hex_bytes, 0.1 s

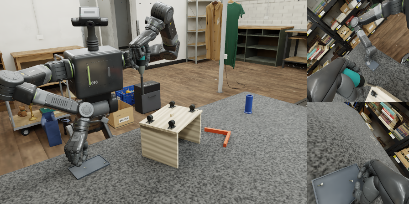R -323 577 831, 0 100 0, -26 0 -97, 2, tips 17 35 106, 18 59 108, 7 44 74, -10 41 66, -21 39 59. L -64 197 955, 2 100 -3, 91 0 42, 28, tips 15 -20 124, 24 -63 125, 6 -63 125, -11 -43 56, -22 -42 51. Base. Camera 600, -2 35 94, 100 4 0

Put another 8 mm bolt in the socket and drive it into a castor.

8287FF830800800800FC1800800800800800800800800800800800800800800800800800800800800800DE6800800800800800800800800800800800800800800800800800800
